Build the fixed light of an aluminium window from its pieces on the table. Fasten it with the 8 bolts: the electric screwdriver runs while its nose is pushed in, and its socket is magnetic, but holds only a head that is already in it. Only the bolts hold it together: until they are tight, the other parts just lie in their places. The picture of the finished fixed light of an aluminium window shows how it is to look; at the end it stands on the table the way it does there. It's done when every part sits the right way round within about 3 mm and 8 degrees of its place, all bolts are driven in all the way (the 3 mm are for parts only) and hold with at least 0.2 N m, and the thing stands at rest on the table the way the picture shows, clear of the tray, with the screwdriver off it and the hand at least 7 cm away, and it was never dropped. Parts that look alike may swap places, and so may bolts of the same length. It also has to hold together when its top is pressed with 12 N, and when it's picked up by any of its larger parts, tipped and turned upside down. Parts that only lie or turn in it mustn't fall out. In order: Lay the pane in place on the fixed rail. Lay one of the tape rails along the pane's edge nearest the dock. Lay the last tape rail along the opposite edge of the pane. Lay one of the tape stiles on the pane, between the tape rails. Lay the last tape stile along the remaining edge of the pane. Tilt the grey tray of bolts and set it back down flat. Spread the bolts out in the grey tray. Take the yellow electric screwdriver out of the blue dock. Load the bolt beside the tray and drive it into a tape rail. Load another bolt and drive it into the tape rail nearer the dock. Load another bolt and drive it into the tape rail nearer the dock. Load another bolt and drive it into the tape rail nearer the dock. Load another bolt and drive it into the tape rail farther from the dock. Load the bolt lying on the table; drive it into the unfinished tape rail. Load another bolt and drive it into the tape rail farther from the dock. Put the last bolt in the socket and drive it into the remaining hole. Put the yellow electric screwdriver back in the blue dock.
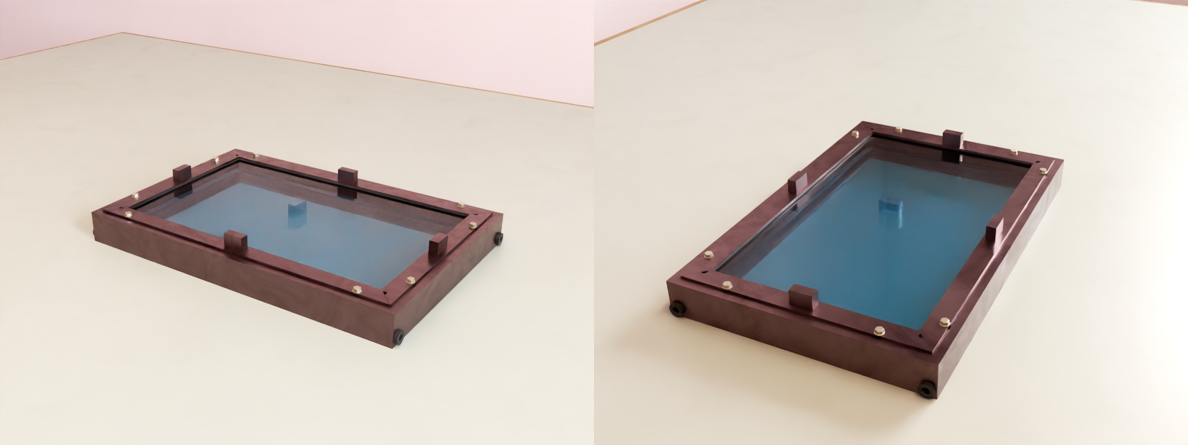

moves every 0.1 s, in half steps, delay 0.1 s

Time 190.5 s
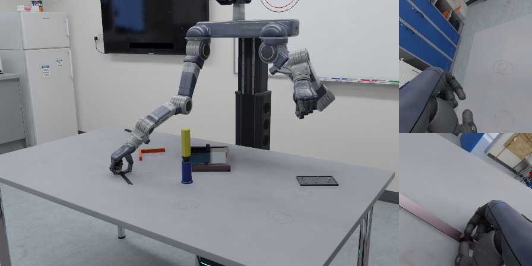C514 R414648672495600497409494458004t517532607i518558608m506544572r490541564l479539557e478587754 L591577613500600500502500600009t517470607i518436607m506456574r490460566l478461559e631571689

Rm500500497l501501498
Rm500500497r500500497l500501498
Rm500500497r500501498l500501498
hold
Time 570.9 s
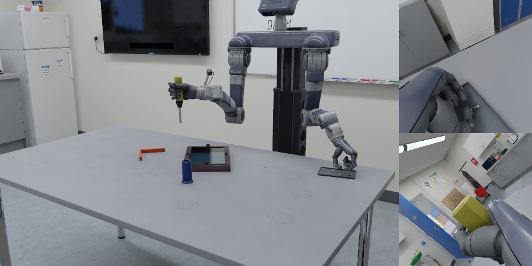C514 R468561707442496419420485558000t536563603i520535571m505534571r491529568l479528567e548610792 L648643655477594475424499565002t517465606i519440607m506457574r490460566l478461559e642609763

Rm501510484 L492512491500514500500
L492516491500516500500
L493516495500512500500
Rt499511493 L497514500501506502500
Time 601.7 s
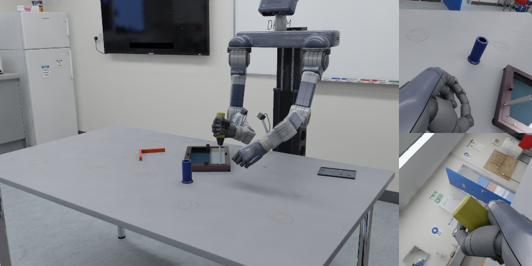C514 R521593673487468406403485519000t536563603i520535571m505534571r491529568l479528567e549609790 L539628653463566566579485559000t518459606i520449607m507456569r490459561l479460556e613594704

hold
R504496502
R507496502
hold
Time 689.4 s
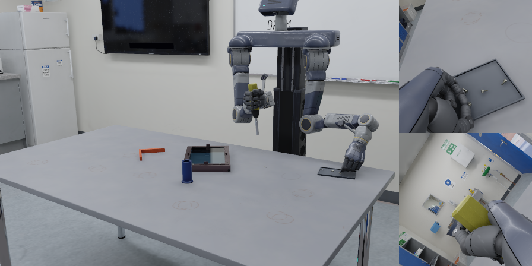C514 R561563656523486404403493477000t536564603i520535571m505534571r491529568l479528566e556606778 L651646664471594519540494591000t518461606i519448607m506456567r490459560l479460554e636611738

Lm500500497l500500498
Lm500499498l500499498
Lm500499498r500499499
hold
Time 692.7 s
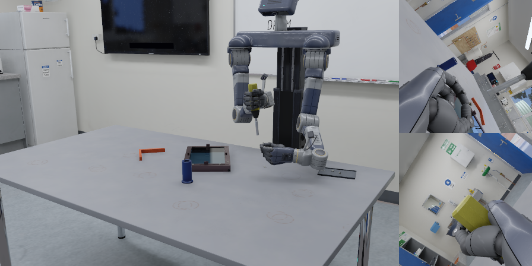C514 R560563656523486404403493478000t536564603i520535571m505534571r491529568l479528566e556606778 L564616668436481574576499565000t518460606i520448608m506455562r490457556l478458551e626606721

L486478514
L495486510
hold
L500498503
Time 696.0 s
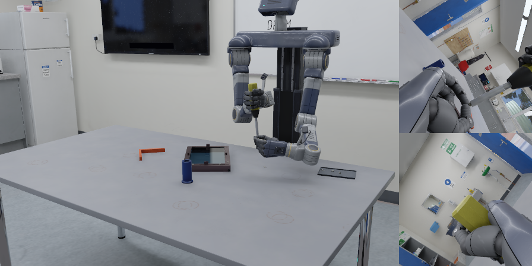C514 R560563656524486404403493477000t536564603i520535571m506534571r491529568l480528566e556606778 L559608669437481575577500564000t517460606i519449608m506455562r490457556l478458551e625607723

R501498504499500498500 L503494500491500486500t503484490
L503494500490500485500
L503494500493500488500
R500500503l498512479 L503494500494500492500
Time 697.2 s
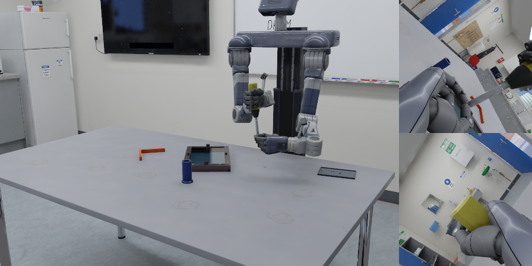C514 R561562656524487404403493477000t536564603i520535571m506534571r491529568l479528566e556606778 L560607670436492576577496564000t517460606i519449608m506455562r490457556l478458551e626607724

L498494504501500502500i504516487
hold
hold
Lt502483489i503515489
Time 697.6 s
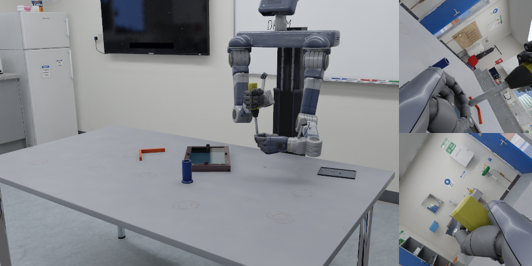C514 R560562656524487404403493477000t536564603i520535571m506534571r491529568l479528566e556606778 L560606670436490576577496564000t518459606i519450607m506455562r490457556l478458551e626607724

Rm499511485 L500498503t502484490i503514490
L503504503
L501506502500500503500t502484489i503515489
L500506503t502485490i503514490
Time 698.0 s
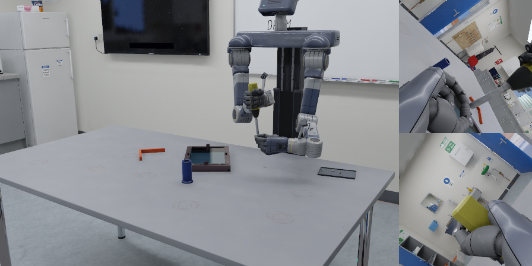C514 R561563656524488404403494477000t536564603i520535571m505534571r491529568l479528566e556606778 L560607669436490576577497564000t517458606i519450607m506455562r490457556l478458551e626607723

Li503513490m500500501
Li503513491l501500501
hold
hold
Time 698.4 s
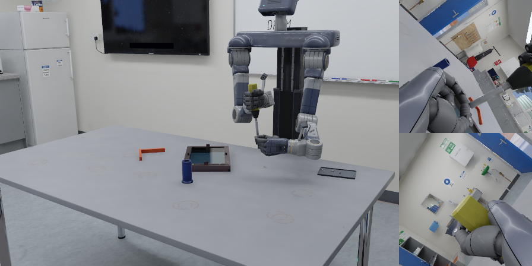C514 R560563656524487404403493477000t536564603i520535571m505534571r491529568l479528566e556606778 L560608669436489576577498564000t517459606i519450607m506455563r490457556l478458551e626607723

Rl499512480
hold
Lt502489493i502510493
Rm500512486 Lt502492495i502508495
L500500503t501493496i501506496
Lt501495497i501505497
L500504503t501496498i501504498
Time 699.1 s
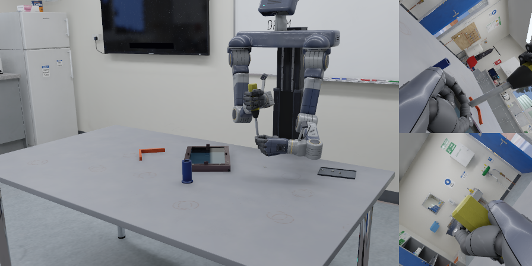C514 R560563656524486404403493477000t536564603i520535571m505534571r491529568l480528566e556606778 L560608669436489576577498564000t517459606i519450607m506455563r490457556l478458551e626607723

L500508503i501503498r500501500l500501500
L501510502500498500500t500497498m500500501r500501501l500501501
L501512502500492500500m500500502r500501502
L503512503498484501500i500502499m500501503l501501502
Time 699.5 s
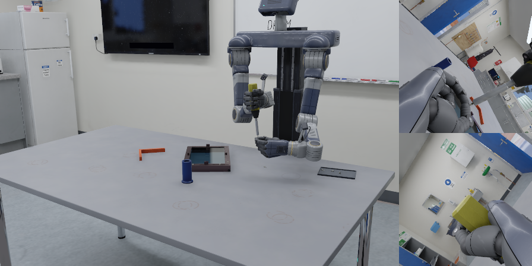C514 R561563656524486404403493477000t536564603i520535571m505534571r491529568l480528566e556606778 L560610669435489575576497565000t518459606i520450607m506455564r490458557l478459552e626607723

Ri502509482 L503508503498472504500t500498499r500501502
L503506503498464507500m500501502
L502504506498464507500r500500502l500500501
Rl498512480 L504502505498466507500m500500502r500500501l500500501
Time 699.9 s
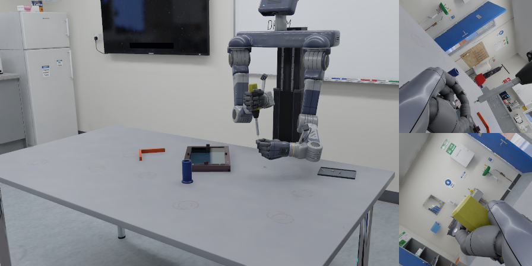C514 R561563656523485404403493477000t536564603i520535571m505534571r491529568l480528566e556606778 L560612668419487557558501582000t518459606i520450607m506456567r490459559l479460554e631610736

L501500504498472507500r500500501l500500501
Rm500511485 L500498503500480506500
L500498503500490503500r500500501l501500501
Ri501509482
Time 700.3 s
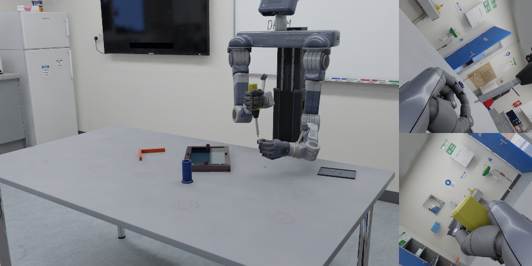C514 R561563656523485404403493477000t536564603i520535571m506534571r491529568l479528566e556606778 L560612668412484545545504589000t518459607i520450607m506456568r490459560l478460554e635611742

Lm500500501
hold
hold
hold
Li500501499
hold
hold
hold
Rr499514484 Li500502499
hold
Rl499512479
Rm499511485
hold
hold
Rl498512479
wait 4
Rr498514484
hold
hold
hold
Rm500511485
hold
hold
R491490505
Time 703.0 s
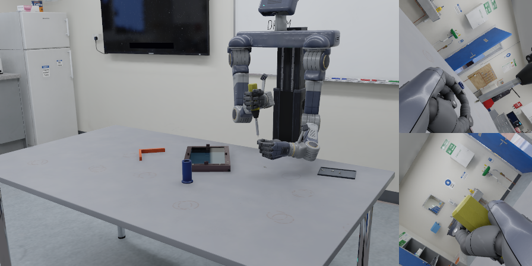C514 R560563656523485404403493477000t536564603i520535571m505534571r491529568l479528566e556606778 L560612668412484544544504589000t517459607i519449608m506456569r490458561l479460555e636611743

R478486505501504502500
R453496503498508501500 L502508499499500498500
R430510501497510503500 L500520494496502493500
R415518501497512503500 L471522493492506481500
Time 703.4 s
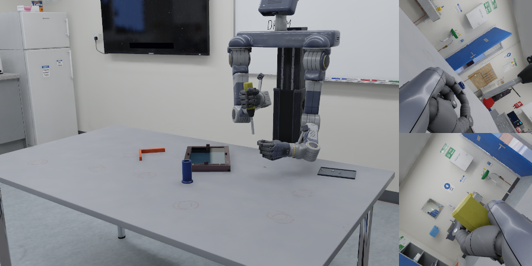C514 R553562656520484403402492481000t536564603i520535571m505534571r491529568l479528566e556606778 L560614668412485545545504589000t517459607i519449608m506456569r490458561l479460555e636611742

R409518501495514504500 L433516499488510471500
R405520505495514504500 L410512502486512462500
R401522507497516503500 L403512500482512457500
R404524513497516503500 L401512497482512457500
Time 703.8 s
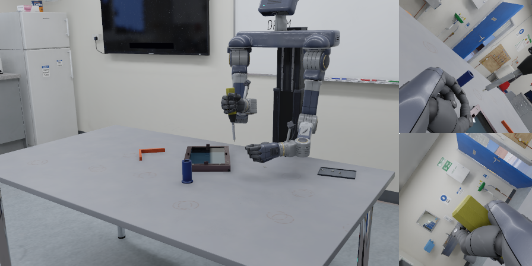C514 R532567656510481402401489492000t536564603i520535571m505534571r491529568l479528566e552606780 L546619667415510552552500585000t517459607i519449608m506456569r490458561l479460555e631610736

R408526518495514504500e475502508 L398514497484512456500
R411530525497512503500 L397516498484512456500
R411532531496514501500 L399516501482512457500
R416532540497514503500 L406514503482512460500
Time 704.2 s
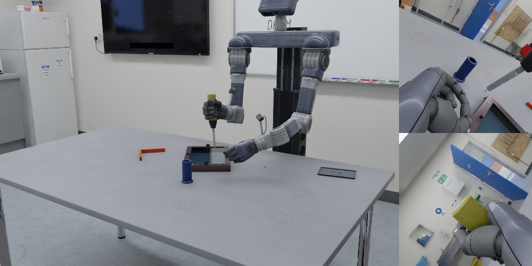C514 R512573660501477403401487502000t536564603i520535571m505534571r491529568l479528566e548607782 L524624666429542557559492580000t517459607i519449608m506456569r490458561l479460555e620606725

R421532549497512503500r498514484 L415510501485510463500
R423530554497512503500 L434506503488506471500
R426532558498512501500 L457504502490504479500
R433528554498510501500 L480502504
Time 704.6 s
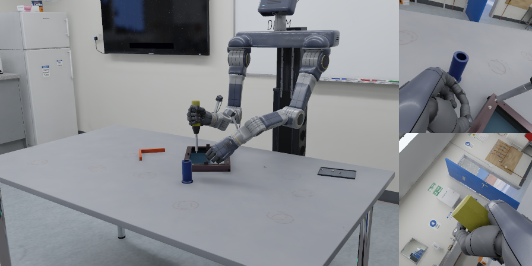C514 R491582672491474404402486513000t536564603i520535571m505534571r491529568l479528566e545609789 L507628666448565556562485577000t517459607i519449608m506456569r490458561l479460555e605596713

R443526548496508501500
R464526535496506501500l499512479
R487528524496504501500
R499524514493502501500 L503498500
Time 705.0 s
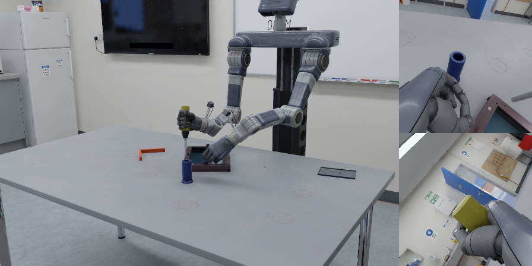C514 R483587679487471405403485518000t536564602i520535571m505534571r491529568l479528566e544609792 L506628666448565555562485577000t517459607i519449608m506456569r490458561l479460555e605595713

R503520510
R502510506498500501500
R503502503
hold
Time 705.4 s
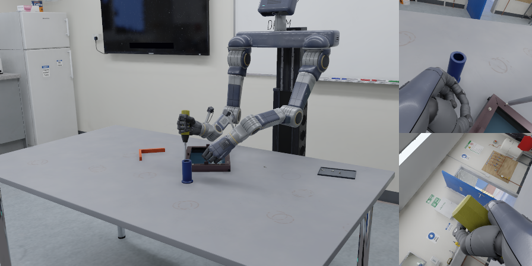C514 R483591681487467407403485519000t536564602i520535571m505534571r491529568l480528566e544609793 L506628666448565555562485577000t517459607i519449608m506456569r490458561l479460555e605595713

hold
hold
hold
Rl498512479
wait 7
R501500502
R504502502
R504502502
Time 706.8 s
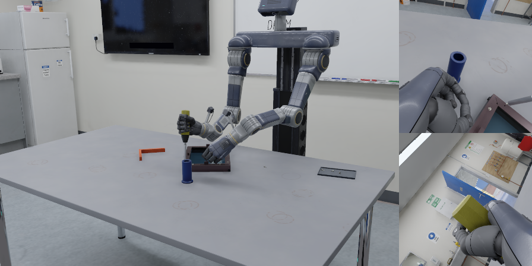C514 R483591681487467407403485519000t536564602i520535571m505534571r491529568l479528566e544609793 L506628666448565555562485577000t517459607i519449608m506456569r490458561l479460555e605595713

R503502500
hold
hold
Ri501510482
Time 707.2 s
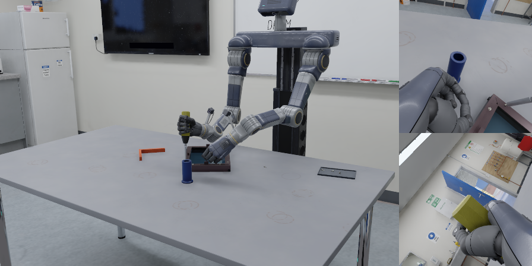C514 R483592681487467407403485519000t536564602i520535571m505534571r491529568l480528566e544609793 L506628666448565555562485577000t517459607i519449608m506456569r490458561l479460555e605595713

hold
hold
Rl499512479
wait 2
R504498502
R504500502
hold
R501500502
hold
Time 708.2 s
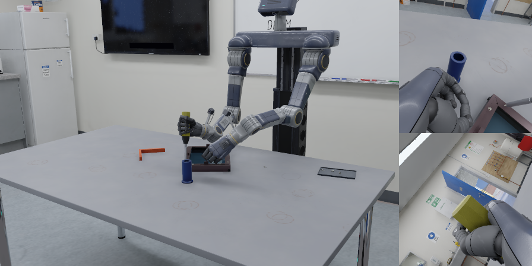C514 R483593681487467407403485519000t536564602i520535571m505534571r491529568l480528566e544609793 L506628666448565555562485577000t517459607i519449608m506456569r490458561l479460555e605595713

R500498503
R498496504
R500498503
R503498503
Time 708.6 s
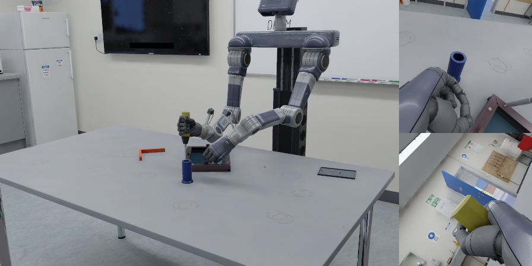C514 R483593682487467407403486519000t536564602i520535571m505534571r491529568l480528566e544609794 L506628666448565555562485577000t517459607i519449608m506456569r490458561l479460555e605595713

R506498500
R508496501
hold
R503498503l498512479
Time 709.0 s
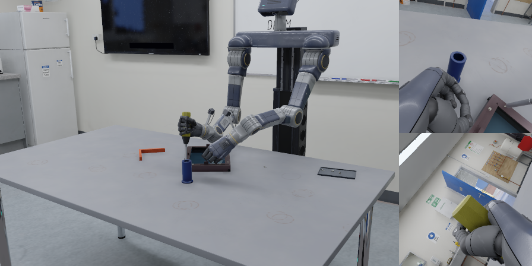C514 R484593682487467407403485519000t536564602i520535571m505534571r491529568l480528566e544609794 L506628666448565555562485577000t517459607i519449608m506456569r490458561l479460555e605595713

R500498503
R498496504
R498498504502500499500
hold
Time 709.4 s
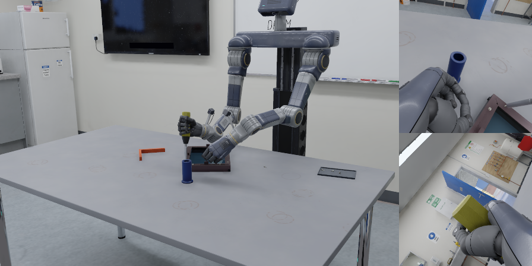C514 R483593682487467407403485519000t536564602i520535571m505534571r491529568l479528566e544609794 L506628666448565555562485577000t517459607i519449608m506456569r490458561l479460555e605595713

Rm500512486
hold
R503498500
hold
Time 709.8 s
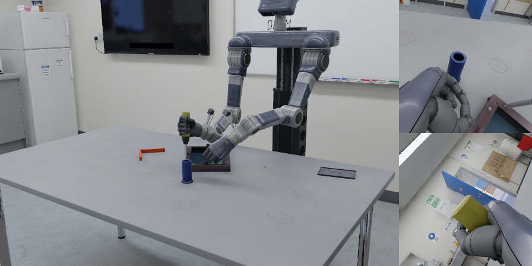C514 R483593682487466407403486519000t536564602i520535571m506534571r491529568l479528566e544609794 L506628666448565555562485577000t517459607i519449608m506456569r490458561l479460555e605595713

hold
hold
hold
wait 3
R501498492509500498500
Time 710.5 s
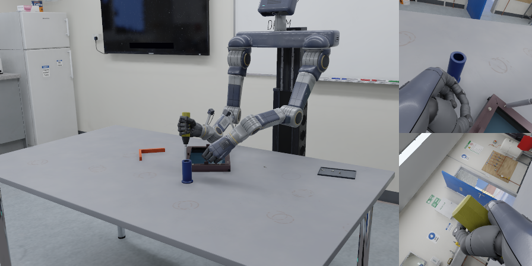C514 R483593682487466407403486519000t536564602i520535571m506534571r491529568l479528566e544609794 L506628666448565555562485577000t517459607i519449608m506456569r490458561l479460555e605595713

R502498477516500497500
R501500473519500497500
R499500474517500499500l499512479
R500500484512500498500
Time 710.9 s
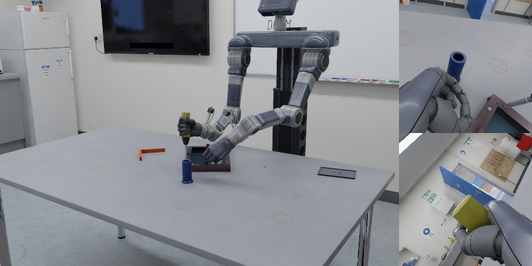C514 R483594678486474404403485518000t536564602i520535571m506534571r491529568l479528566e544609792 L506628666448565555562485577000t517459607i519449608m506456569r490458561l479460555e605595713

R500500494
R501498502i501509482m499511485
R501498504
hold
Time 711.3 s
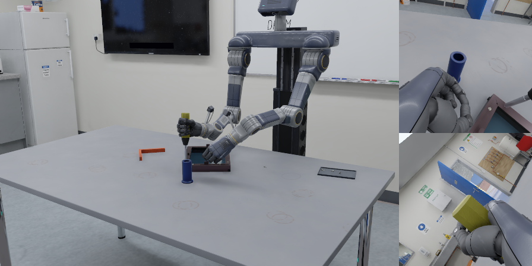C514 R483595676487479403403485517000t536564602i520535571m505534571r491529568l480528566e544609791 L506628666448565555562485577000t517459607i519449608m506456569r490458561l479460555e605595713

R502498506
hold
hold
hold
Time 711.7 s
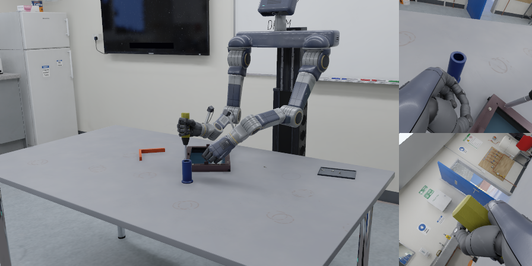C514 R483595676487478403403485517000t536564602i520535571m505534571r491529568l480528566e544609791 L506628666448565555562485577000t517459607i519449608m506456569r490458561l479460555e605595713

R503500503
R500502494507500499500l498512479
R499502483512500498500
R498504479516500497500 L501498502
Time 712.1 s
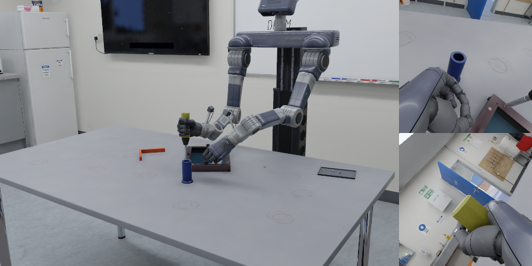C514 R483595676487479403403485517000t536564602i520535571m505534571r491529568l479528566e544609791 L506628666448565555562485577000t517459607i519449608m506456569r490458561l479460555e605595713

R499506477516500497500
R498506479514500498500m500511485
R498508479514500498500
R500506484509500498500
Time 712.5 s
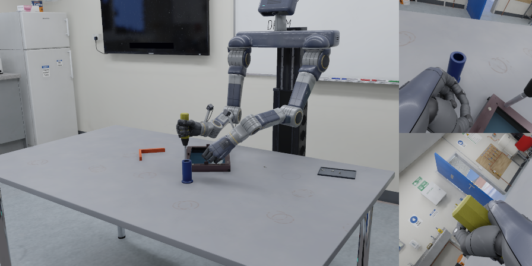C514 R482596670486490401402484515000t536564602i520535571m505534571r491529568l479528566e544608787 L506628666448565555562485577000t517459607i519449608m506456569r490458561l479460555e605595713

R502504493504500499500
R503502497
R502504499
R503504500
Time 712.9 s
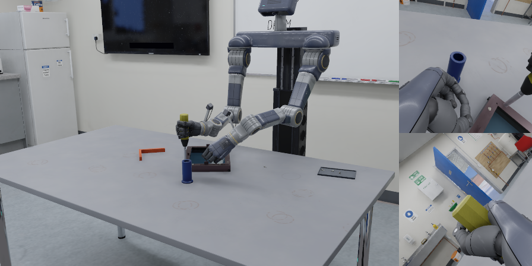C514 R482597668486496401402484514000t536564602i520535571m505534571r491529568l479528566e544607785 L506628666448565555562485577000t517459607i519449608m506456569r490458561l479460555e605595713

hold
R501504502
R501506502l499512479
Ri502509482
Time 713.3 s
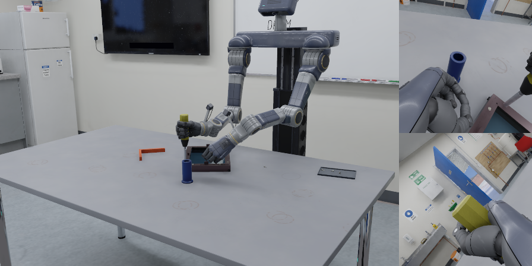C514 R482598668486496401402484514000t536564602i520535571m505534571r491529568l479528566e544607785 L506628666448565555562485577000t517459607i519449608m506456569r490458561l479460555e605595713

hold
R501506502
hold
hold
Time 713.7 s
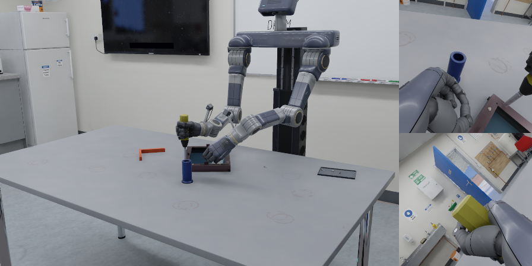C514 R482598668486496401402484514000t536564602i520535571m506534571r491529568l480528566e544607785 L506628666448565555562485577000t517459607i519449608m506456569r490458561l479460555e605595713

hold
R501506502
Ri501509482
hold
